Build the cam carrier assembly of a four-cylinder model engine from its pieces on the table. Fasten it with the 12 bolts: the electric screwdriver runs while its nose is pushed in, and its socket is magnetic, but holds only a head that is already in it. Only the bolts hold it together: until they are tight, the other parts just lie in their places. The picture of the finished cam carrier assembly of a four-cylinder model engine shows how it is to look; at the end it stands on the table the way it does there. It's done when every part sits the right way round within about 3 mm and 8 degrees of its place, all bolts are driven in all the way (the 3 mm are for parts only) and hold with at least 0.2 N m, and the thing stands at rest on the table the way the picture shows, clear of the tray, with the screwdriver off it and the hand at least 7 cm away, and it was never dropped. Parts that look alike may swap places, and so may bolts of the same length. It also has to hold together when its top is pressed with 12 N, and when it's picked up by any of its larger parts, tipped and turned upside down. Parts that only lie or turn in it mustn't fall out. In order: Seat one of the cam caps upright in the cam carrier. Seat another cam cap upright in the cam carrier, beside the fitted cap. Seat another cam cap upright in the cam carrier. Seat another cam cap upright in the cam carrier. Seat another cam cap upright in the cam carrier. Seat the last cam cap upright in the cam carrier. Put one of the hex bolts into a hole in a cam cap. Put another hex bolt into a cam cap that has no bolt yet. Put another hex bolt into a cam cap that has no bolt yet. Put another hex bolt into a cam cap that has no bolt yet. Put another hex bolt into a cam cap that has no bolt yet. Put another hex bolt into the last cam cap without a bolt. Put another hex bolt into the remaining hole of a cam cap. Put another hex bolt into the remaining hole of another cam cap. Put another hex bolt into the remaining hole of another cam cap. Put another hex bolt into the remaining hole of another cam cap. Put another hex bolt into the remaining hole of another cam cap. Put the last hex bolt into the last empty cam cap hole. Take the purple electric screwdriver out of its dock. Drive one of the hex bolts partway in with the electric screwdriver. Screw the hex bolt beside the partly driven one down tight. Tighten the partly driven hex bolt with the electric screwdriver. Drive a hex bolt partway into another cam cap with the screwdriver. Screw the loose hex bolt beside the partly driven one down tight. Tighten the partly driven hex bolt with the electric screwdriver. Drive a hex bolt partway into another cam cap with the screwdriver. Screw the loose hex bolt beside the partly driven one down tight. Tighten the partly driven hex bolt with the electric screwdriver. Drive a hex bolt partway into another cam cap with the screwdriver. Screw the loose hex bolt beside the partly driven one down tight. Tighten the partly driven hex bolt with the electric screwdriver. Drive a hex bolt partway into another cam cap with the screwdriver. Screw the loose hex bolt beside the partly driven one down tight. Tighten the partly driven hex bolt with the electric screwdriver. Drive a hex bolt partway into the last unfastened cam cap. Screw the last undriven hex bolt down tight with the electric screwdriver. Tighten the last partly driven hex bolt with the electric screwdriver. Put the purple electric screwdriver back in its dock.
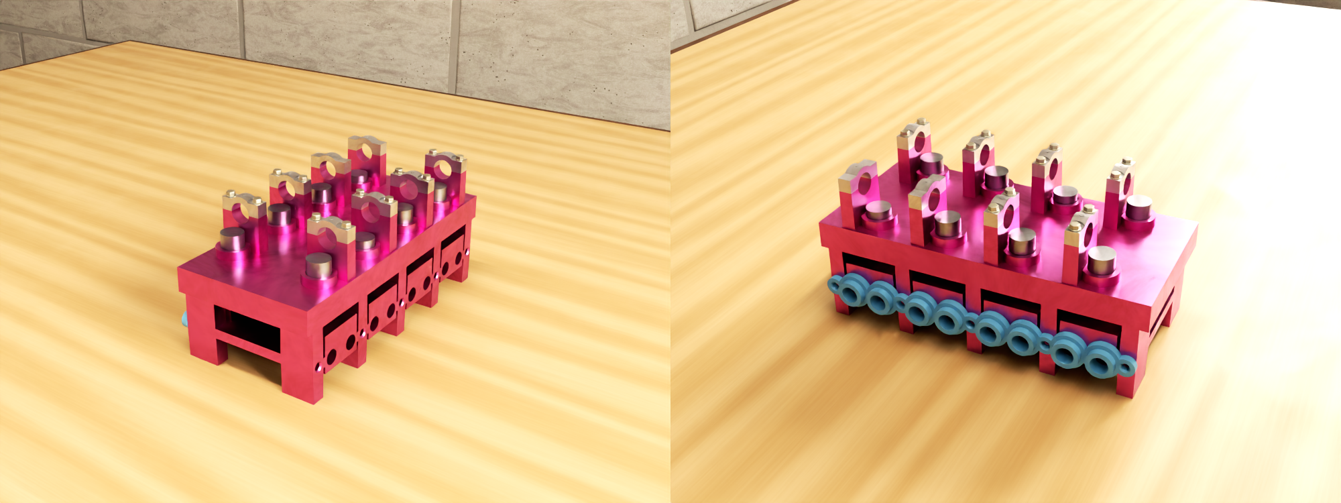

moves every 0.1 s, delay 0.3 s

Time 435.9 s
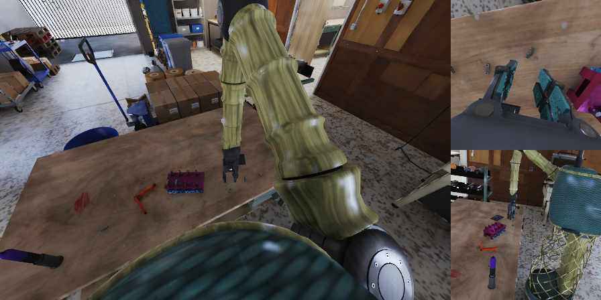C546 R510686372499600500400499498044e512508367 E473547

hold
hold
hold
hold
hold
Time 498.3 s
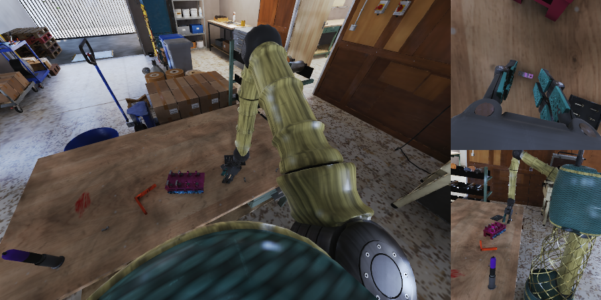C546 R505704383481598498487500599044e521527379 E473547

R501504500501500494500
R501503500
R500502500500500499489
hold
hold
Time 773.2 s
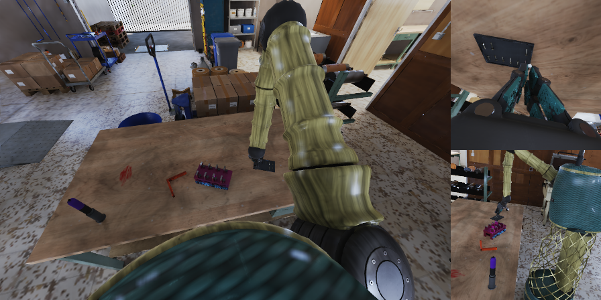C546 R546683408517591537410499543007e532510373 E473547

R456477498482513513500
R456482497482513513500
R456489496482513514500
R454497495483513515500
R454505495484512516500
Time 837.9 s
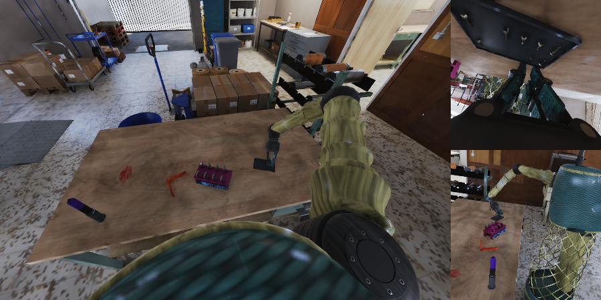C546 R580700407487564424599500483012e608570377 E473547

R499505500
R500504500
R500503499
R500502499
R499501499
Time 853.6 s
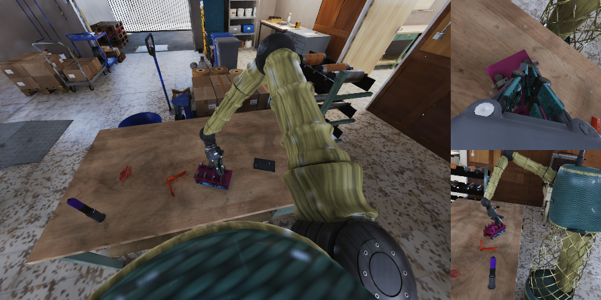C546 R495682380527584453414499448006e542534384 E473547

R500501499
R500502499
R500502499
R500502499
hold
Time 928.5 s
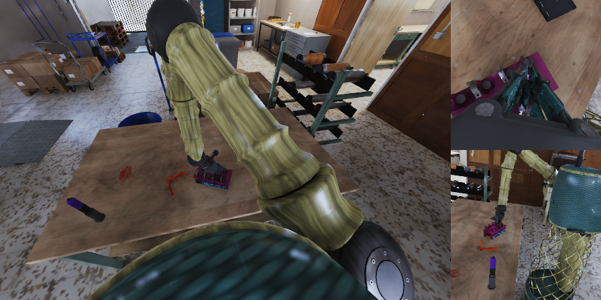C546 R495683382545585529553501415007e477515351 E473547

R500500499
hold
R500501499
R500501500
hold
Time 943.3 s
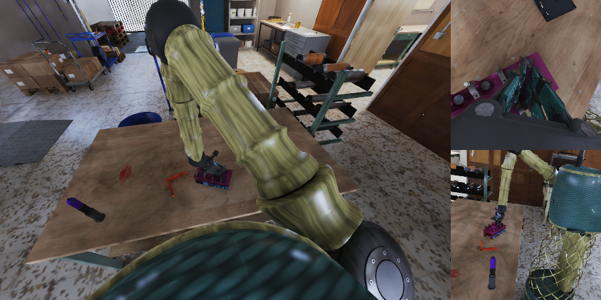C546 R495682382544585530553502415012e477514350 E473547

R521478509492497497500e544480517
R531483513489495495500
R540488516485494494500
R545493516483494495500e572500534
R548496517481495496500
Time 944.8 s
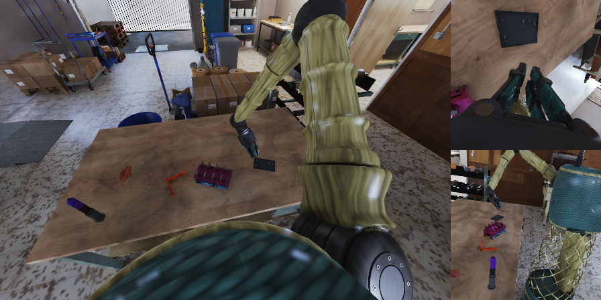C546 R552667405544583467573445459012e574519376 E473547

R531533514481497522500
R525537511484498524500
R521538509487499524500
R519536506490500522500
R517534505492500520500
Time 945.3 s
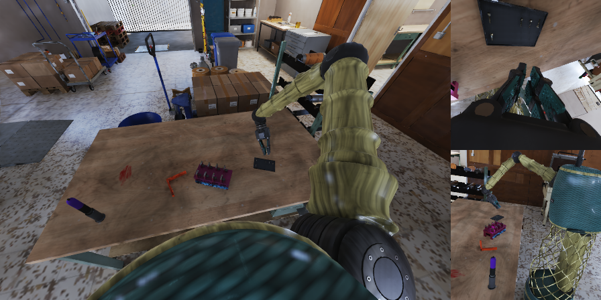C546 R572678414519575437592463484012e599548379 E473547

R512529504494500516500
R507522503496501511500
R503514502499501506500
R501508500500500503500
hold
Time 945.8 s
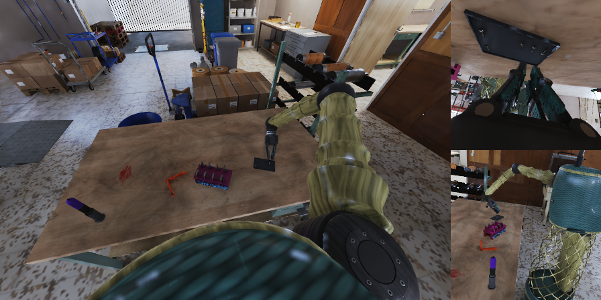C547 R581696417493565424599496487012e603572379 E473547

hold
hold
hold
hold
hold
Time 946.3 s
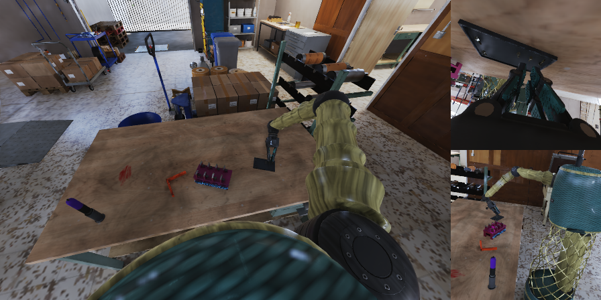C547 R582699417490564424599500487012e603575379 E473547

hold
hold
R499499499
hold
hold
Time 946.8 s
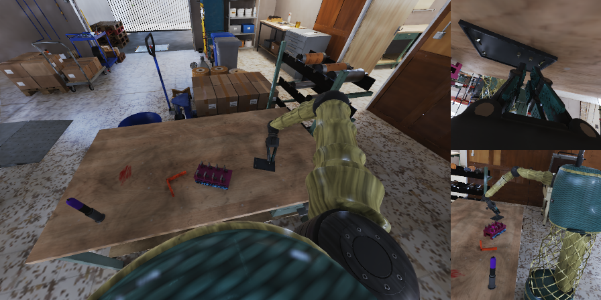C547 R582699417490564424599500487012e603575379 E473547

hold
hold
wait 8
R500502499
R500504499
R500505500500501500500
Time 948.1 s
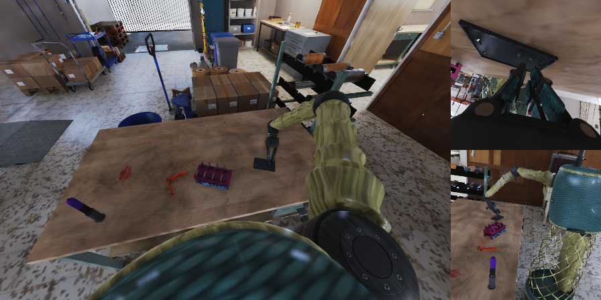C546 R582699417490564424599500487012e603575380 E473547

R499505500
R499504499
R499503499
hold
R499501500
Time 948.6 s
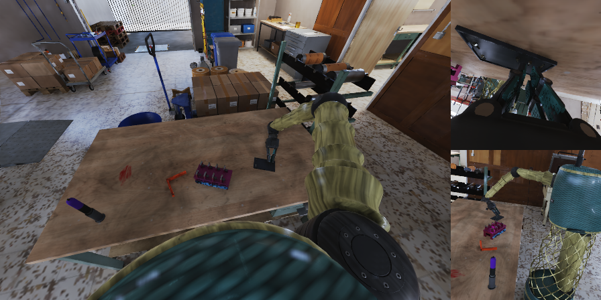C546 R582702417489564424599500486012e602577380 E473547

hold
R499501500
hold
R500500499
R500500499
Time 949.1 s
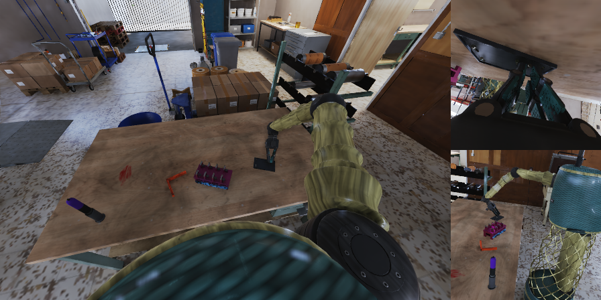C546 R582703417489564424599500486012e602578380 E473547

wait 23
R500499499500500500495
hold
hold
hold
hold
hold
hold
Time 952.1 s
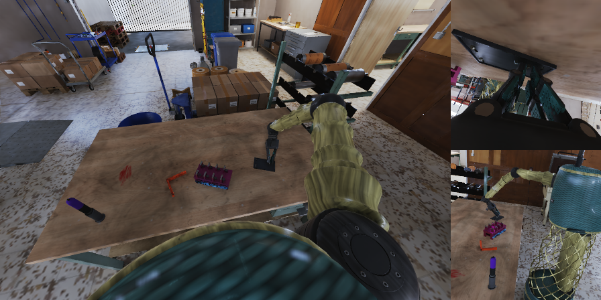C546 R582703417489564424599500486012e602578380 E473547

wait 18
R499499500
R499497500
R498493499501500499500
R494488498502501499500
R489483496505503499500
R481478491509505498500
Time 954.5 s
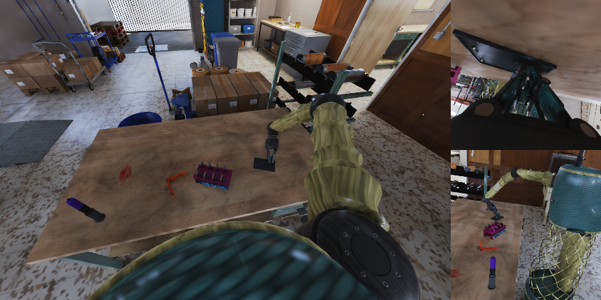C546 R582703417489564424599500486006e602577380 E473547

R473475487512508498500e532461482
R463473482516510497500e547469471
R455472479519512495500e555481463
R450473479520513494500e545483467
R449471482520513493500
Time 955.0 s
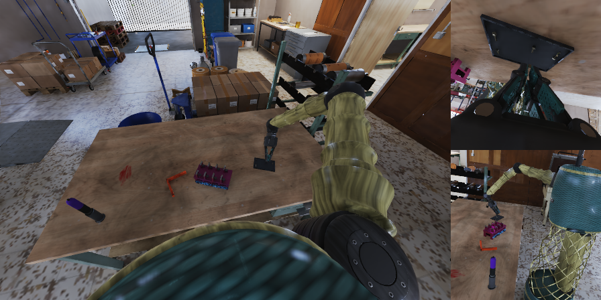C546 R572694413485575436597499477007e617562372 E473547

R448472482519513492500
R447474480518513491500e488461499
R449474481517513491500
R451476482517513490500
R455480484515512490500e443449515
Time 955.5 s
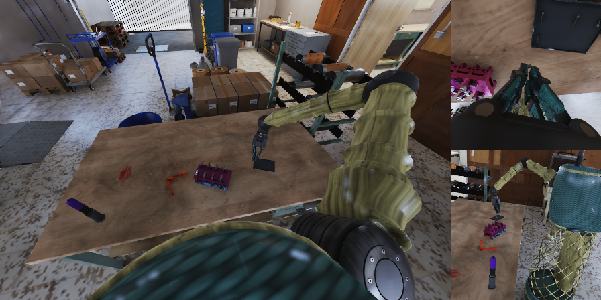C547 R542677401487596475588499453007e624545362 E473547

R458485486513511490500
R462490487512510490500e431463514
R463494488512510490500
R462498489511509491500e421479512
R458500488511509490500
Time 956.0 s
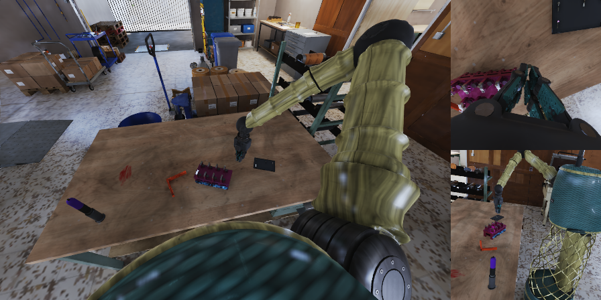C546 R522668395502600501577499437007e594519371 E473547

R457505487510510489500e413496509
R457509487510510488500e412505507
R457513488510510488500
R457515489510510487500e410518498
R461516490509508488500
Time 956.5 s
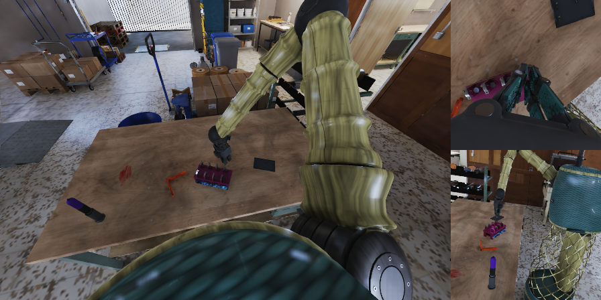C546 R500669388523595519565500424007e548513376 E473547

R471515493506506491500
R483512496504504495500
R494508499
R499504500
hold
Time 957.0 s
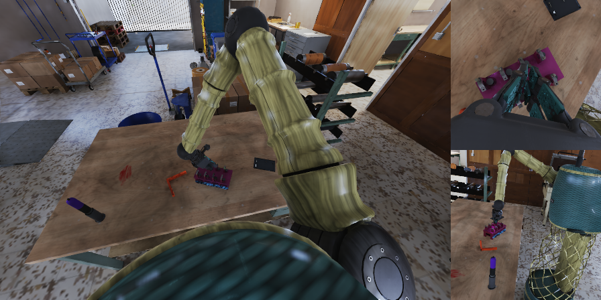C546 R481676384545585528553500415007e512522374 E473547

hold
hold
hold
hold
hold
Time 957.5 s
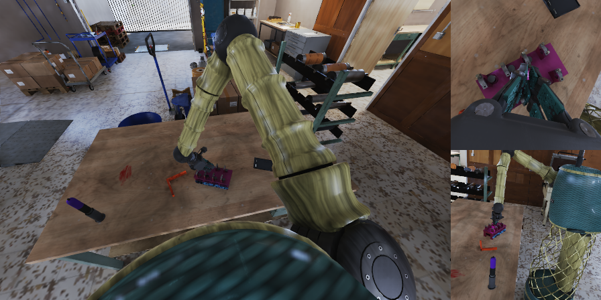C546 R480678383545585528552500415007e511523374 E473547

hold
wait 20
R500501500
R502502501e503503503
R504502502
R505503503500501500500
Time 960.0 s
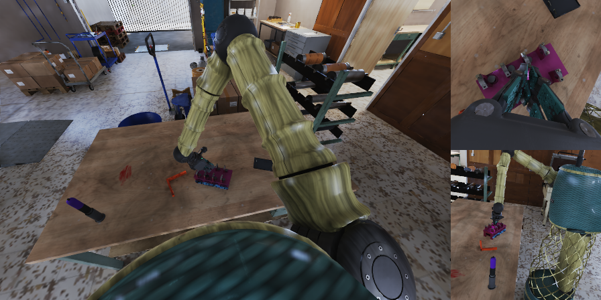C546 R480678384545585528552500415007e511523374 E473547

R504503502
R503503502
R503503502
R503503502
R502502501
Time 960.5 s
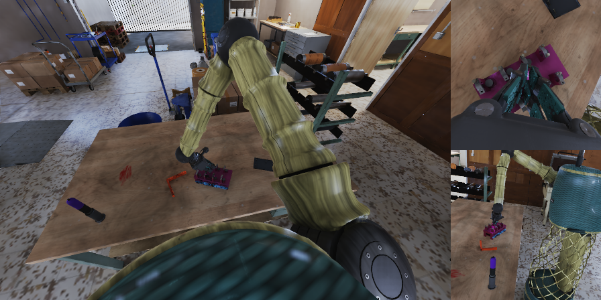C546 R482680385546585528552500414007e512525375 E473547

R501502500
hold
R500501500
R500501500
hold
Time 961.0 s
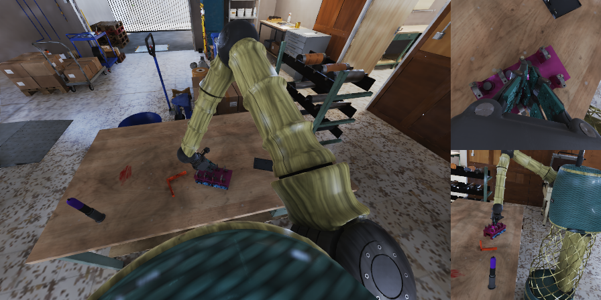C546 R483681385546585528552500414007e512526376 E473547

R499501499
hold
R500501500
hold
R500501499
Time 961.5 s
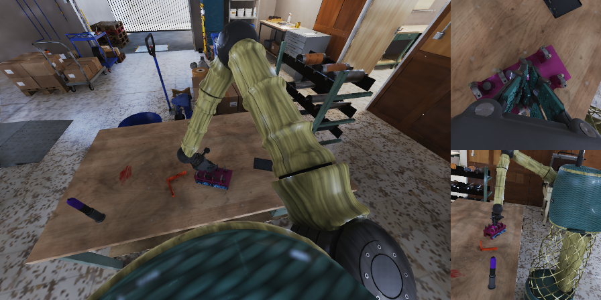C546 R483682385546585528552500414007e512526376 E473547

R500501499
hold
R500501500
R500502500
hold
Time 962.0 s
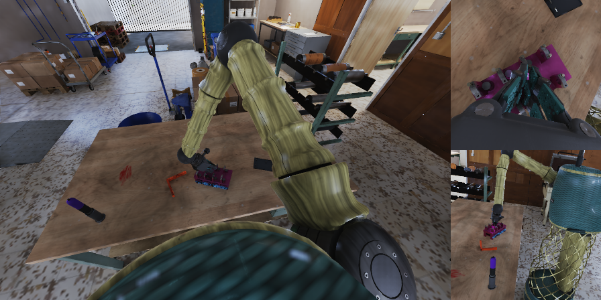C546 R483682385546585528552500414007e512527376 E473547

R500501500
R501501499
R501502499
hold
R500502500
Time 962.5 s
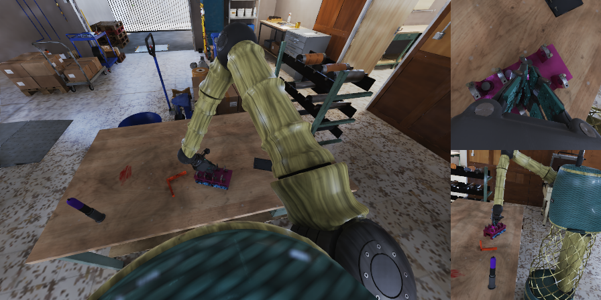C546 R484683385546585528552500414007e511527376 E473547

hold
hold
hold
hold
hold
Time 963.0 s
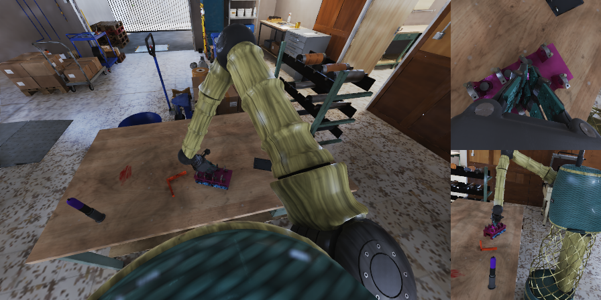C546 R484684385546585528552500414007e511528376 E473547

hold
hold
hold
hold
hold
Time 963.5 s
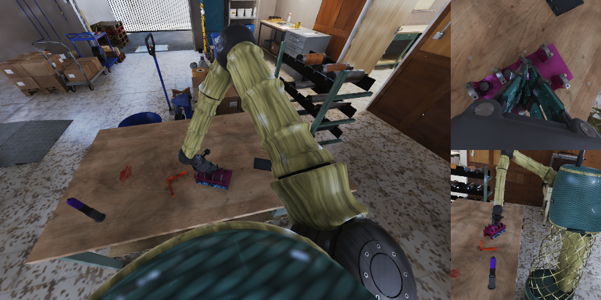C546 R484684385546585528552500414007e511528376 E473547

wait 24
R499500500
hold
R499501500
R499501501
hold
R499501500
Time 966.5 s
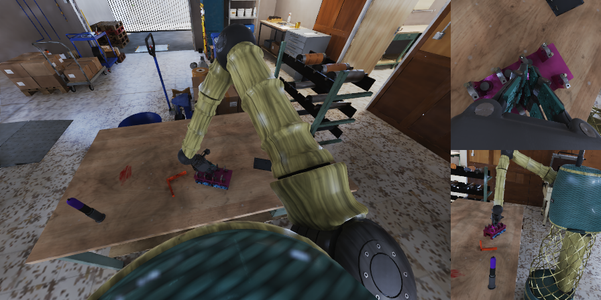C546 R483684385546584528552500414007e511528376 E473547

R500501499
R500501499500499500500
hold
R501500499500500500500
hold
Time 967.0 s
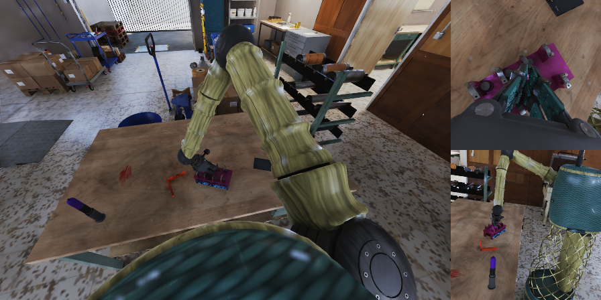C546 R483684385546584528552500415007e510528376 E473547

hold
R500500500
hold
hold
hold
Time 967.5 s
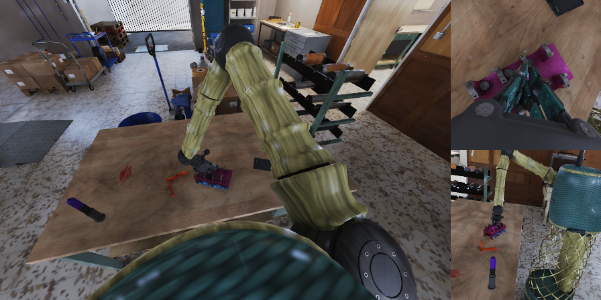C546 R483684385546584528552500415007e510528376 E473547

hold
hold
hold
hold
hold
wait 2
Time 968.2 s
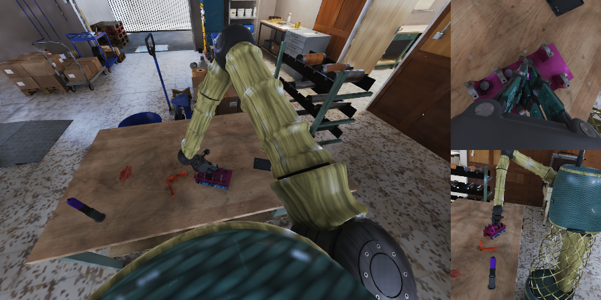C546 R483684385546584528552500415007e510528376 E473547

hold
hold
hold
hold
hold
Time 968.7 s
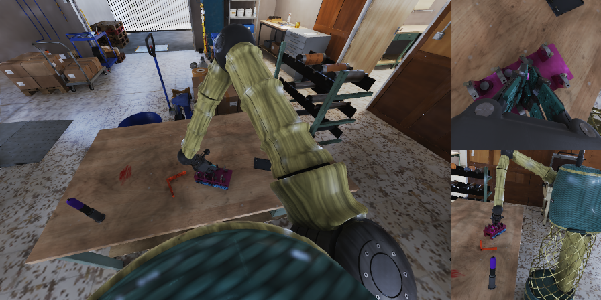C546 R483684385546584528552500415007e510528376 E473547

hold
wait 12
R500500500500500500505
hold
hold
hold
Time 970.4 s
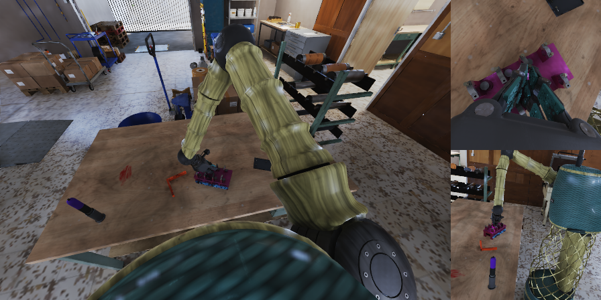C546 R483684385546584528552500415011e510528376 E473547

hold
hold
hold
hold
hold
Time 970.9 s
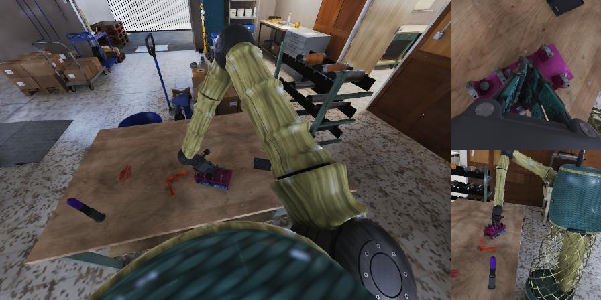C546 R483684385546584528552500415012e510528376 E473547

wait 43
R500498500
R500495500
R500490500
R500485500
R504480501497500499500
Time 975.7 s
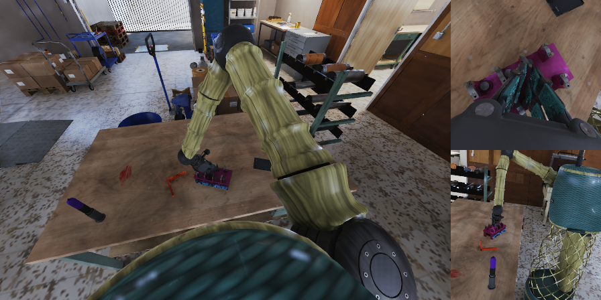C546 R483684385546584528552500415012e510527376 E473547

R509477502495499498500e522485500
R519478506491498496500
R529482509487498495500
R538487513483497494500e548499510
R545493516480496494500
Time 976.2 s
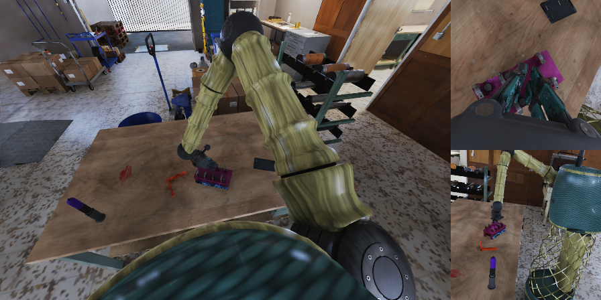C546 R486674386547585524553495415012e519520375 E473547

R550496518478496495500e558512512
R552497518477497497500
R552497517476497500500e562517508
R552496518475496502500
R553496519475495505500e562521502
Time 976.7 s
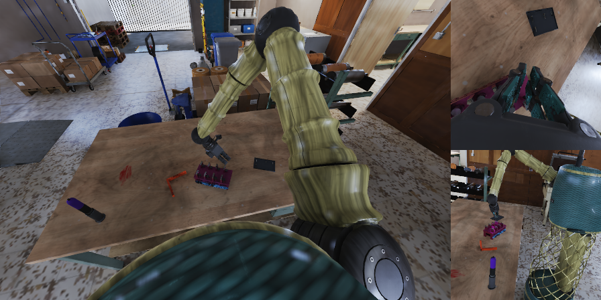C546 R509669394554584498556462427012e548523380 E473547

R554496520475496507500
R554496520476496510500e561525496
R552497519477496513500
R549502518479496516500
R544509517480497519500e544534493
